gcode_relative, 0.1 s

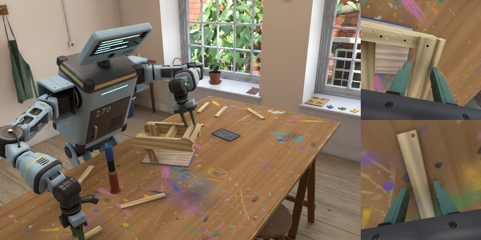R 491 -522 24, 0 1 -100, 99 -17 0, 43. L 457 216 186, 24 10 -97, 88 39 26, 35. Base. Camera 1383 -965 868, -59 70 -40, 78 62 -6

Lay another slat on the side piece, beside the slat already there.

T1 G91 G1 X0.2 Y0.3 Z-3.1 A-0.1 B0.1 C-0.2 S43.0
